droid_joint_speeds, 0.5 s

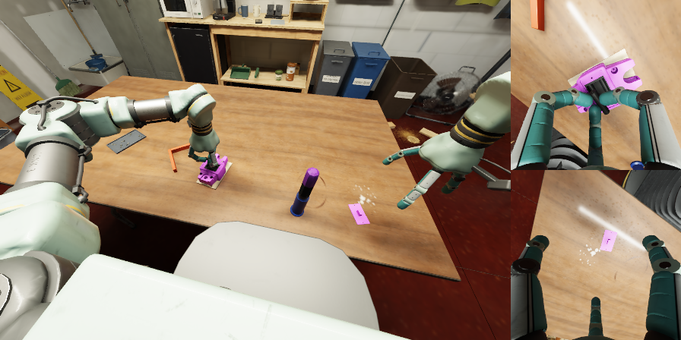R joints 108 62 -99 113 -117 114 104, 433 -326 190, -1 0 -100, 0 100 0, 142, tips 0 -82 147, 71 41 147, -71 41 147. L joints 86 50 -91 108 -134 113 13, 478 281 83, 2 11 -99, 99 -15 0, 11, tips 0 14 132, 11 -7 131, -10 -7 131. Torso joints 286. Base. Camera 100 17 556, 61 14 -78, 22 -98 0

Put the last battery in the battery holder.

[0.00, 0.00, 0.00, 0.00, 0.00, 0.00, 0.00, 0.00, 0.000, 0.000, 0.000, 0.000, 0.000, 0.000, 0.000, 0.000, 0.000, -0.03, 0.00, -0.01, -0.01, -0.01, -0.03, 0.01, 1.00, 0.000, 0.000, 0.000, 0.000, 0.000, 0.000, 0.000, 0.000, 0.000, 0.000, 0.000, 0.000, 0.000]
